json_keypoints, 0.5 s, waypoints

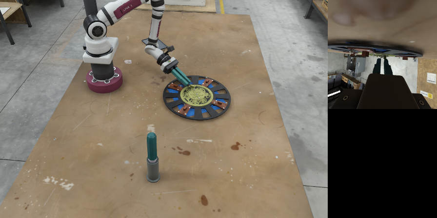R 397 -2 796, 75 -54 -38, 59 81 0, 8. Camera 385 -996 1563, -7 72 -69, 100 10 0
{"arm": {"points": [307.0, 62.4, 841.9, 388.6, -13.9, 795.8, 405.2, 9.2, 795.9]}}

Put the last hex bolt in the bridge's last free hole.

{"arm": {"points": [307.0, 62.6, 852.5, 383.3, -21.1, 806.6, 410.5, 16.5, 806.6]}}
